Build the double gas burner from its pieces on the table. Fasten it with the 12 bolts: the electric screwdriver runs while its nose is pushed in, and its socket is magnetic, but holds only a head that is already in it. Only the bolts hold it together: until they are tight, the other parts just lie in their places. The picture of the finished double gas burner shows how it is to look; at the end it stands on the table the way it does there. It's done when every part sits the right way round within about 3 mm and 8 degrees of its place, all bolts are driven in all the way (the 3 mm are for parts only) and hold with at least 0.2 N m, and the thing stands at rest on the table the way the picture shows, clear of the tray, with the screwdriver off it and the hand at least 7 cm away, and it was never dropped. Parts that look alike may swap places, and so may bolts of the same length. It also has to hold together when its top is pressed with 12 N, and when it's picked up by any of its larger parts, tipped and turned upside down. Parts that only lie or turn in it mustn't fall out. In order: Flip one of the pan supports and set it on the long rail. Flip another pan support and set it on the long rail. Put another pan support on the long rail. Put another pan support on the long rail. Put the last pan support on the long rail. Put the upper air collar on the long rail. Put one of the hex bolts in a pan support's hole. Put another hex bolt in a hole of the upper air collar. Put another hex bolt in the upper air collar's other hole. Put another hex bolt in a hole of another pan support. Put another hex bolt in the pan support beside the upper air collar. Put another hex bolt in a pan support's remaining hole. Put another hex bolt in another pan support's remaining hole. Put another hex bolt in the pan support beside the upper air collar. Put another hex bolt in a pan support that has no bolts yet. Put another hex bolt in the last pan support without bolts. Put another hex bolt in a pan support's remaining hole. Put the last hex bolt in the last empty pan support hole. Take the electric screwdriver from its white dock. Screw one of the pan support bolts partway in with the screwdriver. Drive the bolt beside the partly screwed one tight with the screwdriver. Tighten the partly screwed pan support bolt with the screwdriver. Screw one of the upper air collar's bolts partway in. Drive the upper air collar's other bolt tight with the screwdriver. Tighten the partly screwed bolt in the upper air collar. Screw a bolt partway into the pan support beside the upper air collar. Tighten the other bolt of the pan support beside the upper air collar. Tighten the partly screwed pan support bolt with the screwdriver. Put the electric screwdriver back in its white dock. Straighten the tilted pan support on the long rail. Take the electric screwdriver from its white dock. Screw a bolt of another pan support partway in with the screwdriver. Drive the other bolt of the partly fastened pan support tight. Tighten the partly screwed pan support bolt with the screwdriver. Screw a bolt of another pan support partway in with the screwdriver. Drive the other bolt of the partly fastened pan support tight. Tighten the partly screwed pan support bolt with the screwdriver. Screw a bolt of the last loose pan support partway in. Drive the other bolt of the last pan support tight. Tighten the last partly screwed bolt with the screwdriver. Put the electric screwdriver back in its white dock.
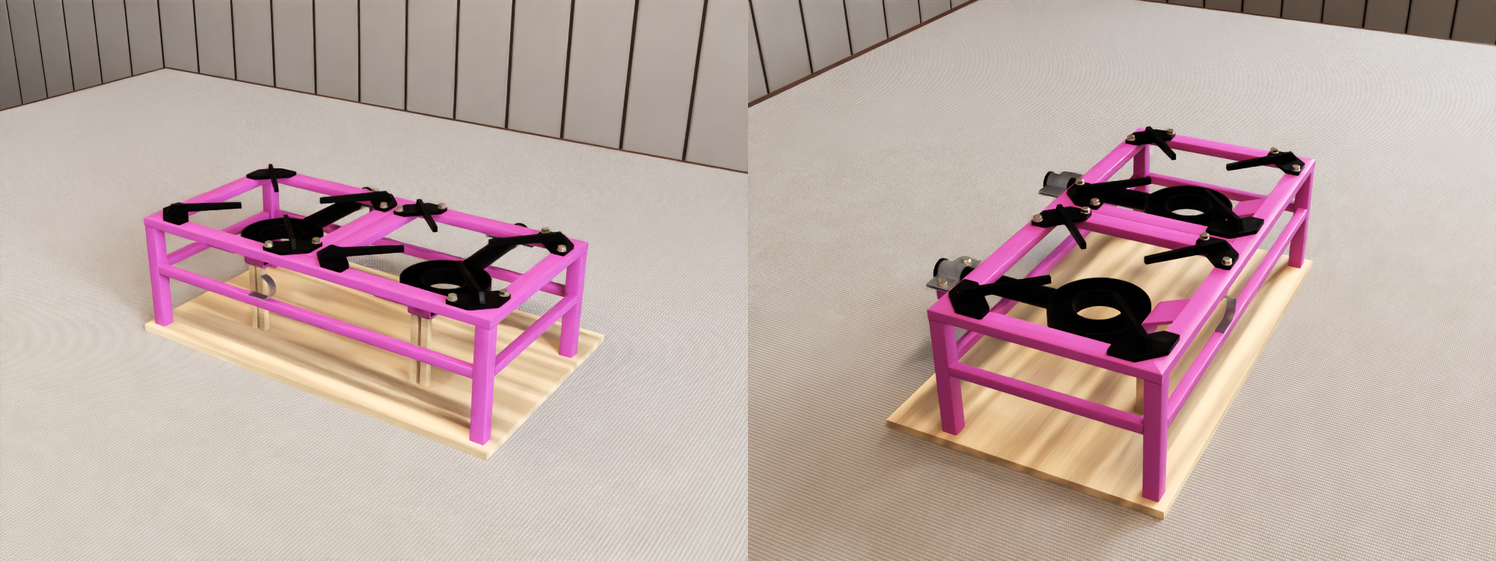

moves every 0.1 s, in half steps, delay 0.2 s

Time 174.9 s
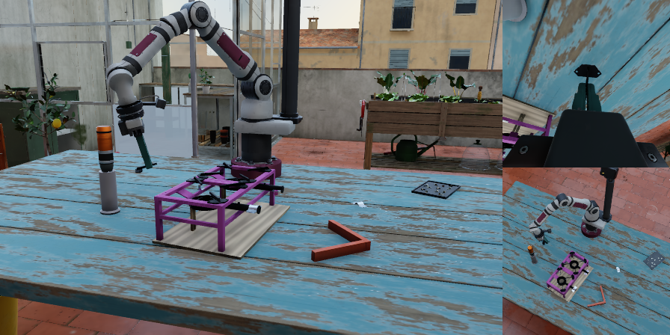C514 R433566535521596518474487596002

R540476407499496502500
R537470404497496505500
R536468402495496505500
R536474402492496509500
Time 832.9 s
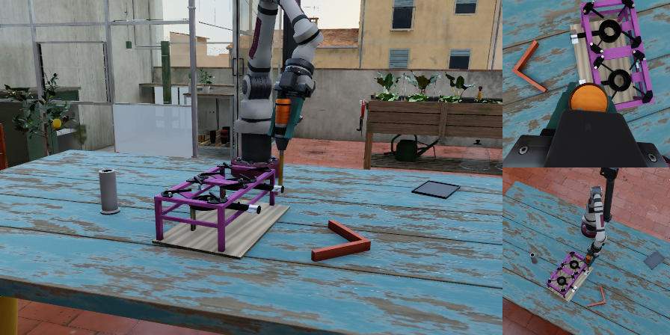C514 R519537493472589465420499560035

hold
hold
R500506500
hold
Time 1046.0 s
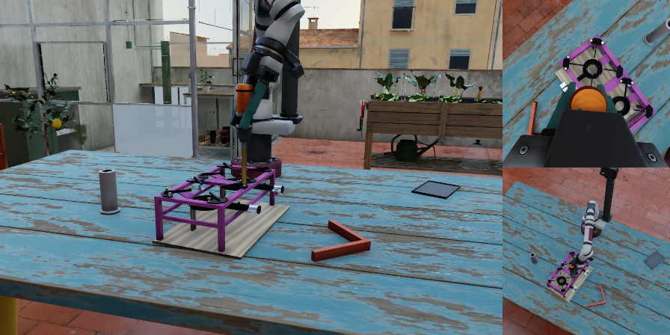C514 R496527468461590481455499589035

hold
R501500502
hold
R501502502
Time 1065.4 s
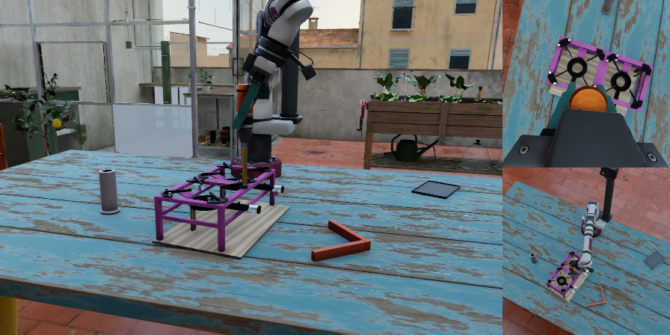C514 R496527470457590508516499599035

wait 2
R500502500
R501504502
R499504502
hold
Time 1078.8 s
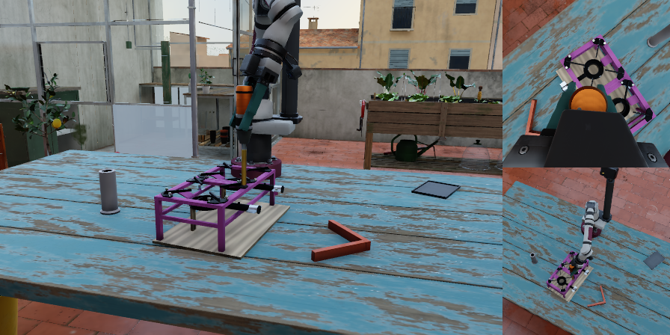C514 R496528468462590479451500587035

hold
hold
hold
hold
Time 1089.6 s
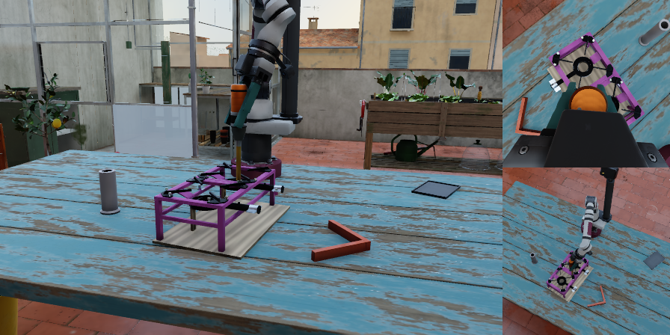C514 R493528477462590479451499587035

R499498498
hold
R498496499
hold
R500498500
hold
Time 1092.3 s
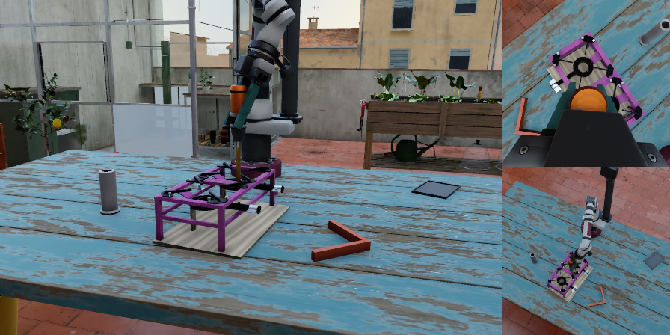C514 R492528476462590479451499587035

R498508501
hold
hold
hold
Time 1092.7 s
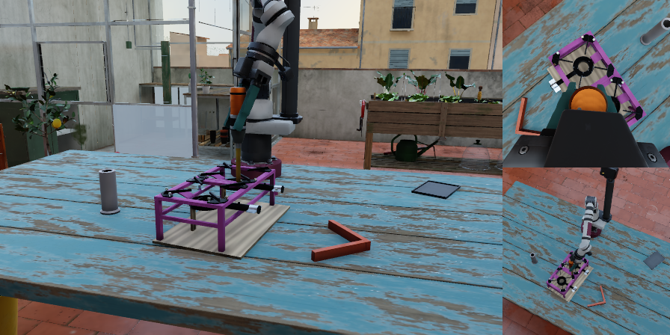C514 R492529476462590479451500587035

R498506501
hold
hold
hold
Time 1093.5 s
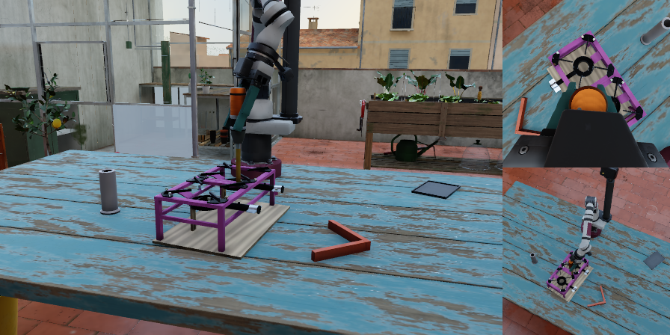C514 R492530476462590479451500587035

hold
R500506500
hold
R501506502
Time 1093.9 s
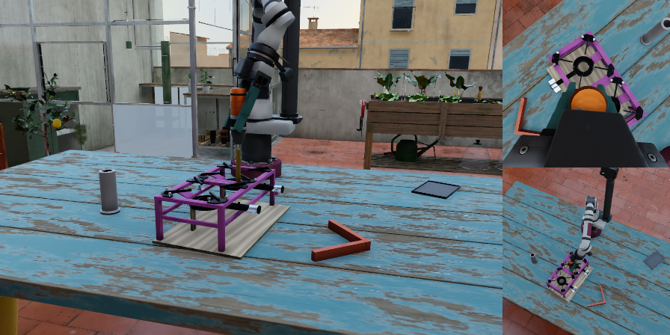C514 R492530476462590479450499587035

hold
hold
hold
R500506500
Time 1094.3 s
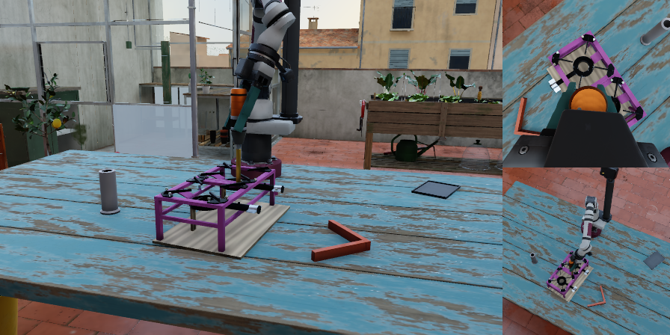C514 R493530476462590478450500587035

hold
R498504501
hold
R500506500
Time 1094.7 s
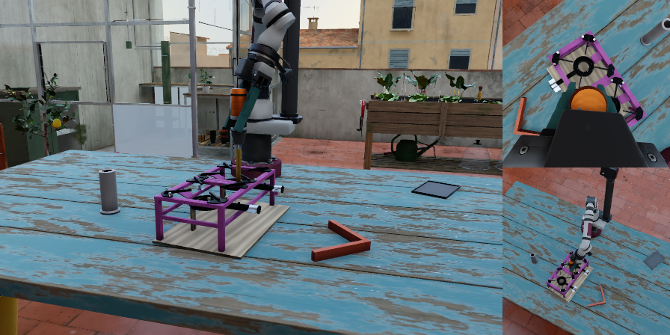C514 R493530476462590479450499587035

hold
hold
R500504500
R500496500
R501490502
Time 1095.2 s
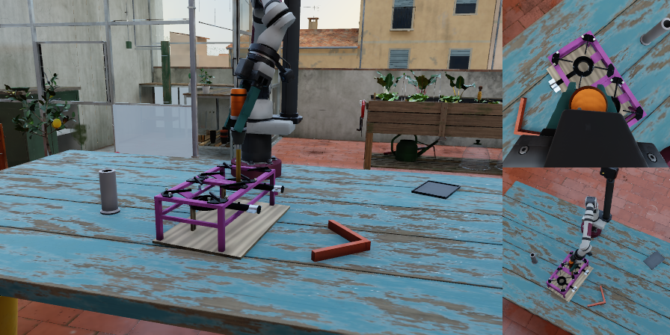C514 R493530476462590479450499587035

R501486502
R500480500
R499476498
R500476500
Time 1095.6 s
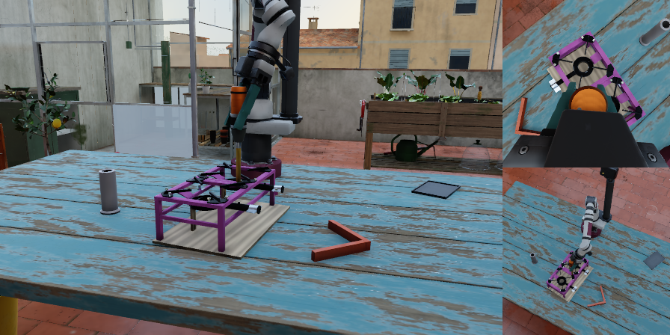C514 R493528476462590479451499587035

R500486500
hold
R500498500
hold
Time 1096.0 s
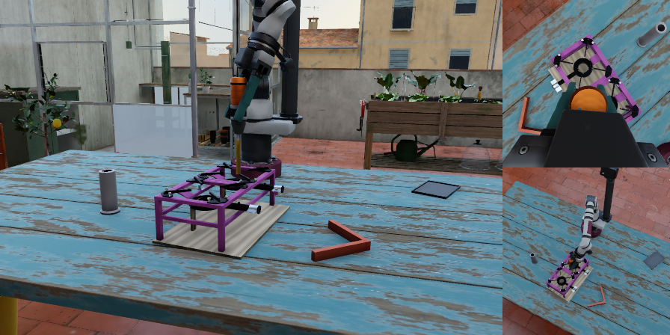C514 R493524476462590479451499587035

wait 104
R498498486500494500500
R497498468500486500500
R493498452500480500500
R487500439498474501500
R484500430498468501500
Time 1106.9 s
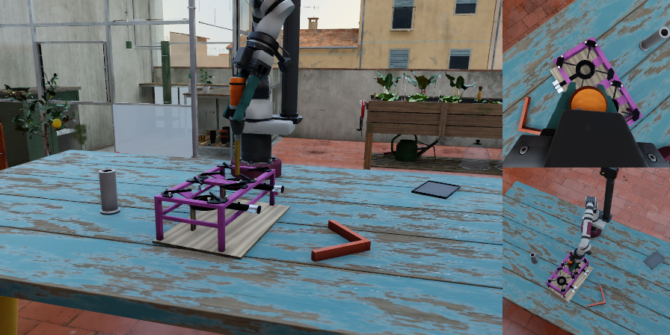C514 R492524473463590478446499584035

R485500425498466499500
R489500426498468499500
R493500431498470501500
R493502446498476501500
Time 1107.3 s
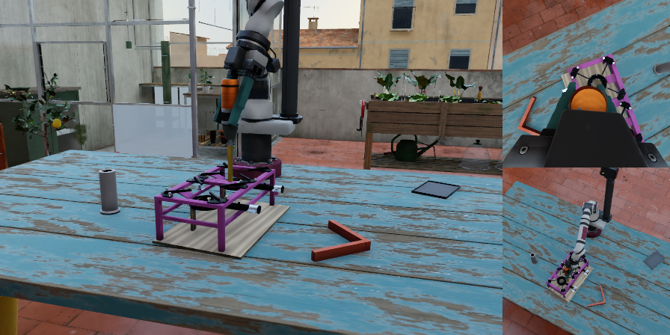C514 R489525458469590470429499571035

R495504460498482501500
R497502476498488501500
hold
hold
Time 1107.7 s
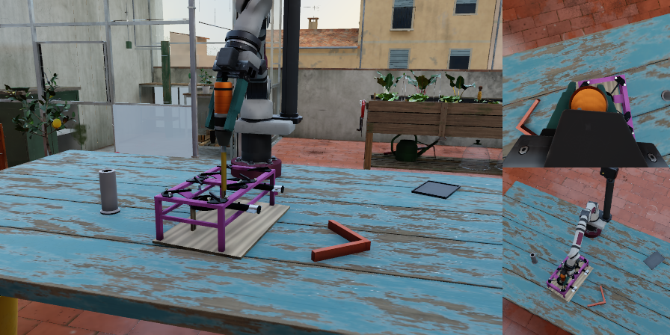C514 R487526446475590465418499557035

hold
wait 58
R500500500
R504500501
R509502502
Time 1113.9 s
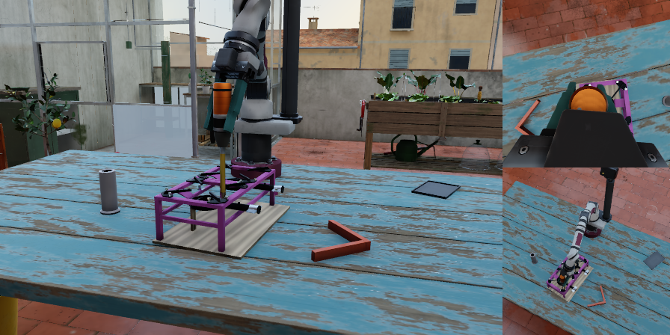C514 R487526445475590464416499555035

R508502500
R508504500
R504504501
R501504502
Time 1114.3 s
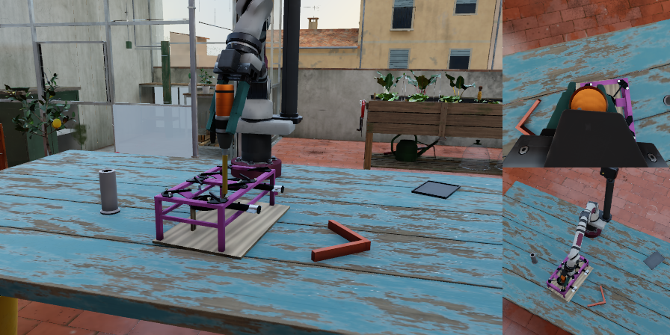C514 R488526445475590464416499555035

hold
hold
hold
hold
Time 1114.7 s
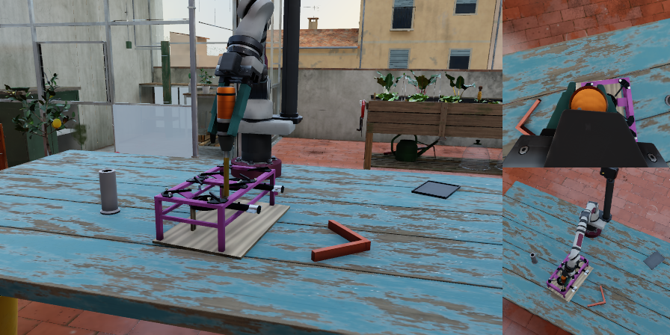C514 R489527446475590464416499555035

hold
hold
R502498499
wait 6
R500502500
R501504502
R499502502
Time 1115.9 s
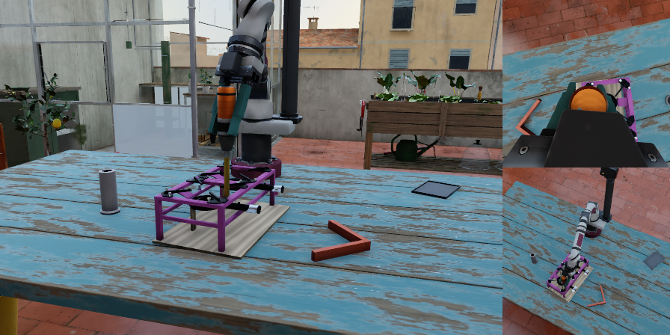C514 R489528445475590464416499555035

R499502502
R499502502
hold
hold
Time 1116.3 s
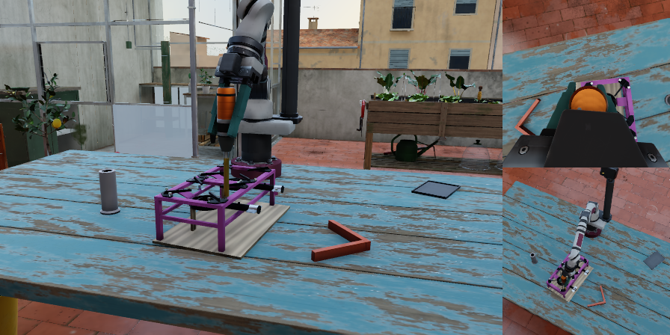C514 R489528446475590464416499555035

R500502500
hold
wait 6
R499500496
hold
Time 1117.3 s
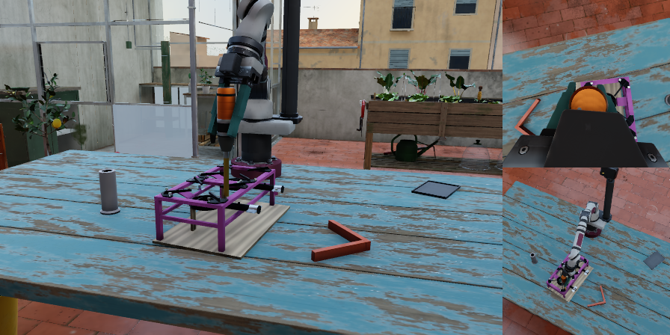C514 R489528446475590464416499555035

R502500499
R504500501
hold
R502500501
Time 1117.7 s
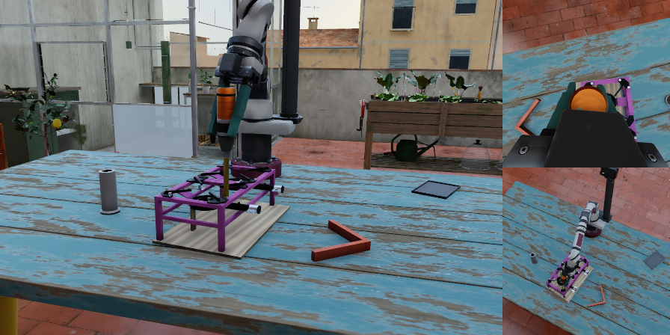C514 R489528446475590464416499555035

R501498502
R499498502
R496498501
R496500499
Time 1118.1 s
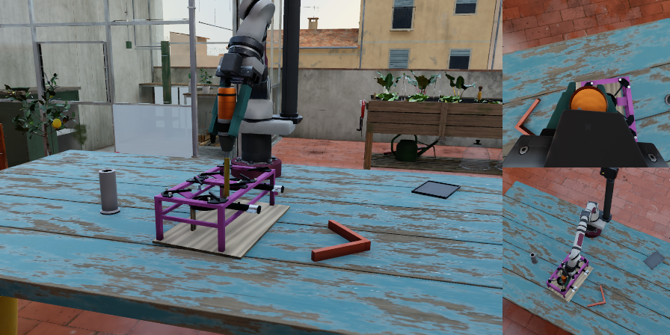C514 R489528446475590464416499555035

hold
R499498496
R501498496
hold
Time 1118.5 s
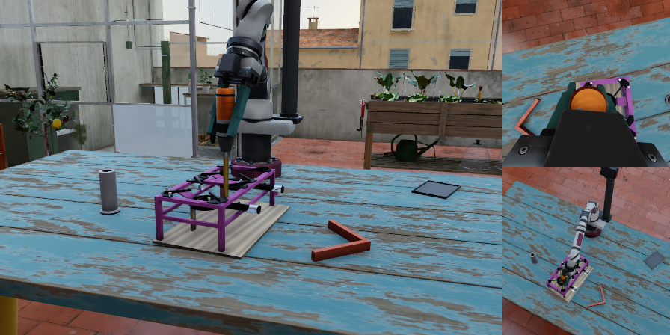C514 R489528446476590464416499555035

R501500502
R501500504
hold
hold
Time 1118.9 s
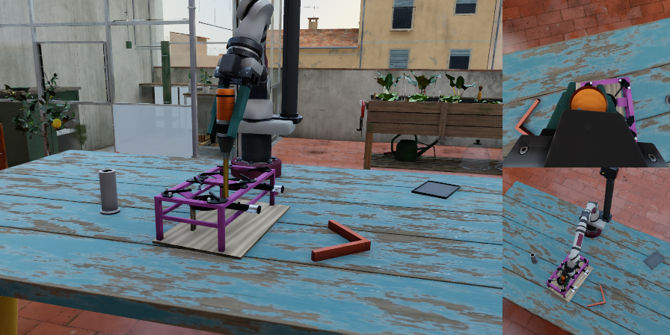C514 R489528446475590464416499555035

hold
hold
hold
hold
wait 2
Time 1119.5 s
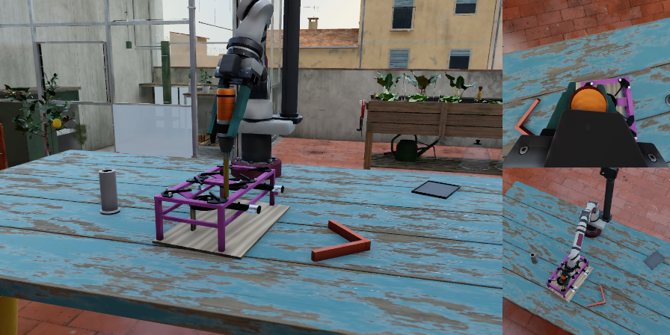C514 R489528446475590464416499555035

R500502500
R500504500
R500508500
R500510500
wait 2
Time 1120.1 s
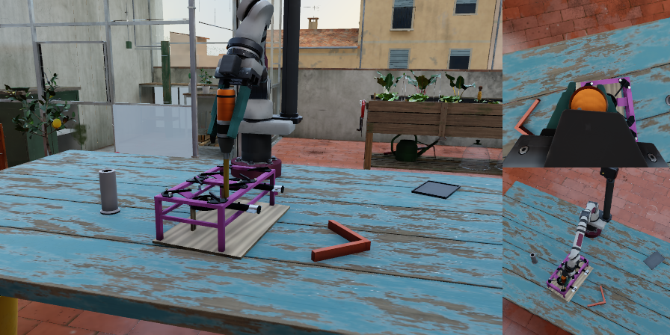C514 R489529446475590464416499555035

hold
hold
R499508502
hold
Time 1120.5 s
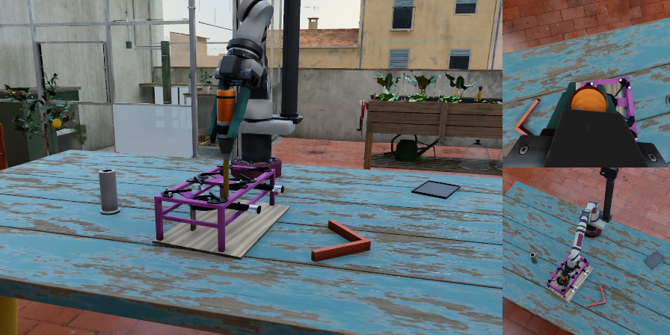C514 R489529446475590464416499555035

hold
hold
hold
hold
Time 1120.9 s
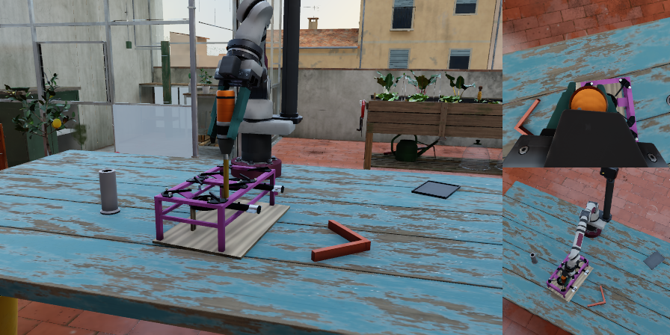C514 R489529446476590463416500555035

R500506500
hold
R502500499
R502494499
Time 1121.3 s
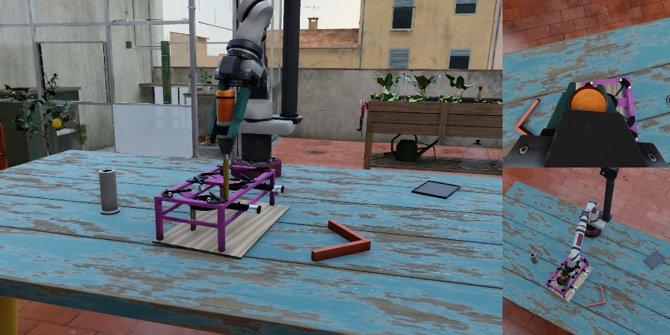C514 R489529446476590463416500555035

R500490500
R499484502
R501478502
R502476499
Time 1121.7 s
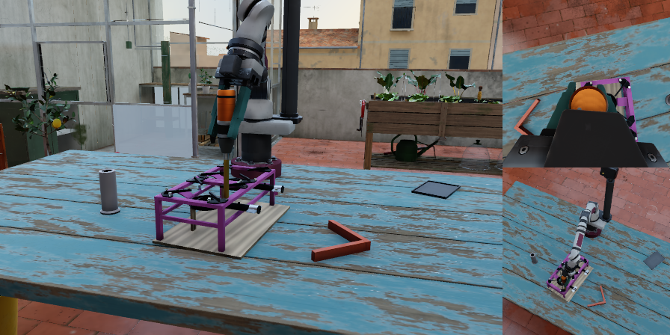C514 R489528446475590464416499555035

R502484499
hold
hold
hold
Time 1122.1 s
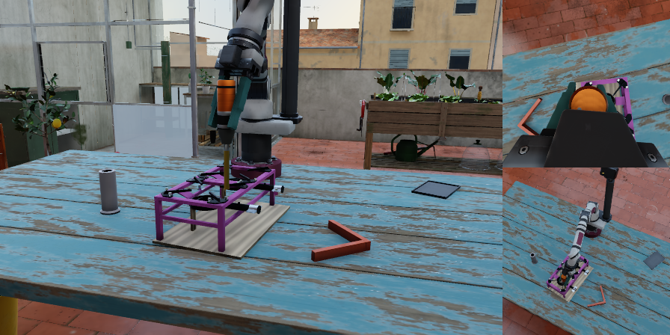C514 R489524446475590464416499555035

hold
hold
hold
hold
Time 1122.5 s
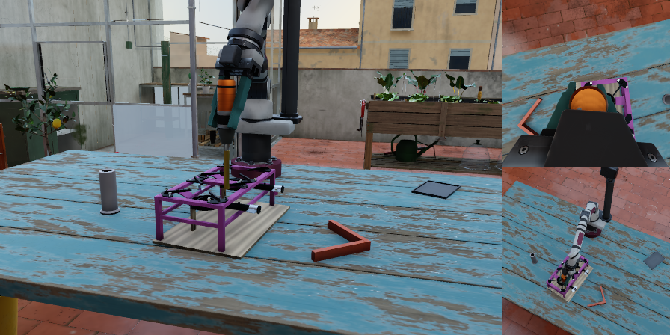C514 R489524446475590464416499555035

R500498500
hold
hold
hold
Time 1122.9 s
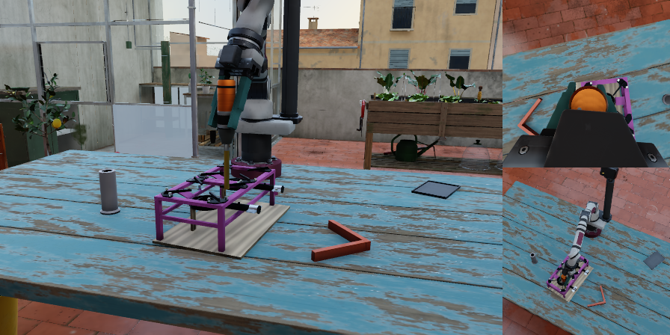C514 R489524446475590464416499555035

hold
hold
hold
hold
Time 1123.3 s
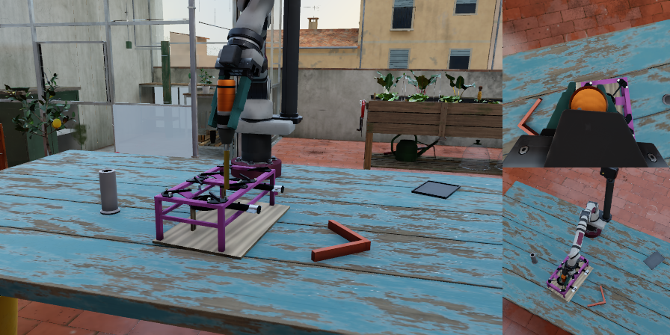C514 R489524446475590464416499555035

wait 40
R493498496500494500500
R480498489500488500500
R468500484500482500500
R463502479498476501500
R466504483498478501500
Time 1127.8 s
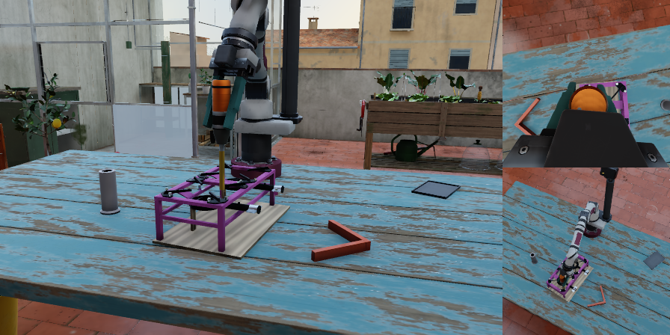C514 R486524444478590463413499550035

R476506488498484501500
R485504492500490500500
hold
hold
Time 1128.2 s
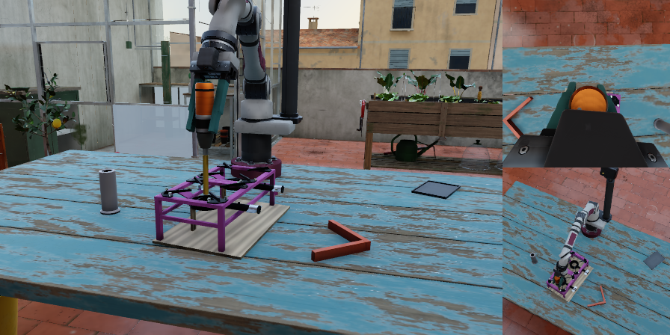C514 R480526441483590459407499537035

hold
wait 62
R502498501
R507500502
R509500504
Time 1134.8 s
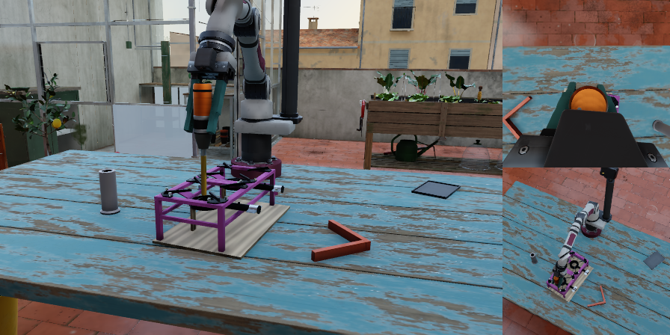C514 R479526441484590459407499536035

R510502505
R507504504
R502506501
hold
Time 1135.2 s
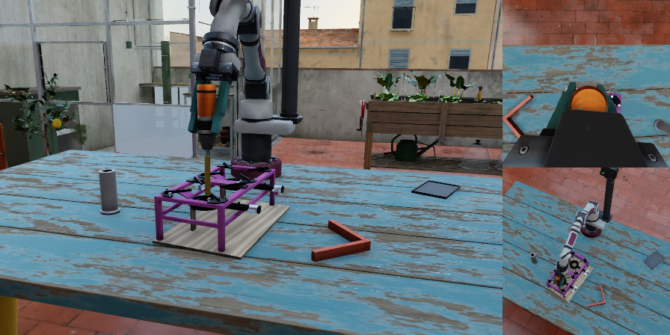C514 R481526442484590459407499536035

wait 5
R501500502
hold
hold
hold
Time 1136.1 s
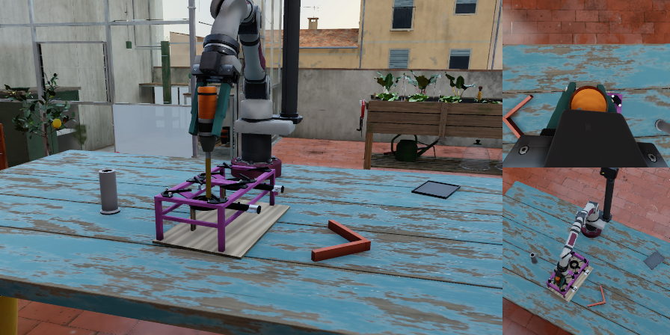C514 R481527442484590459407499536035

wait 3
R500500500
R500502500
R499502502
hold
R501500502
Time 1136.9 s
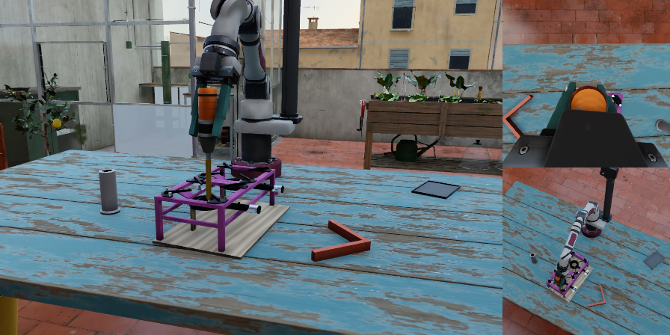C514 R481528442484590459407499536035

R501500502
hold
hold
hold
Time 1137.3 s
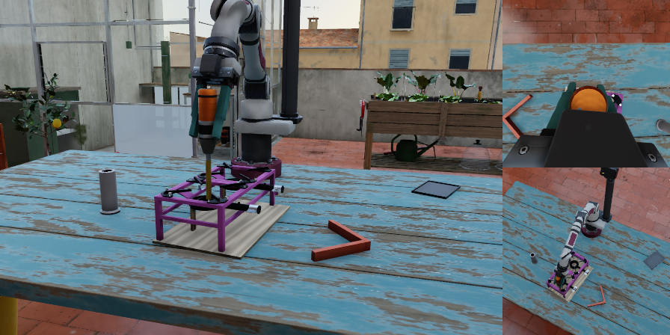C514 R481528442484590459407499536035

hold
hold
hold
hold
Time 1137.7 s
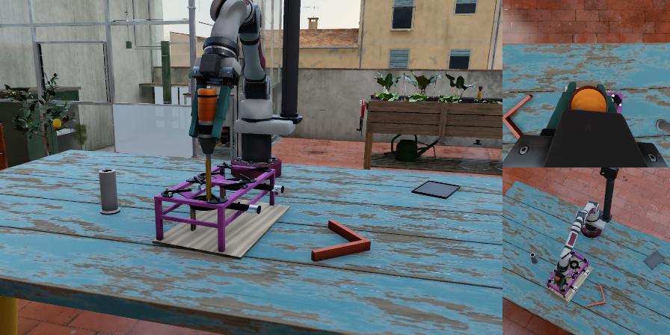C514 R481528442484590459407499536035

hold
R501500502
R502504501
R502506499
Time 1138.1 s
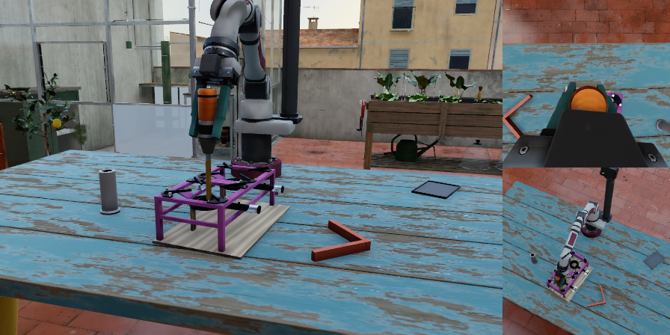C514 R481528442484590459407499536035

R500510500
R501510502
R500508500
hold
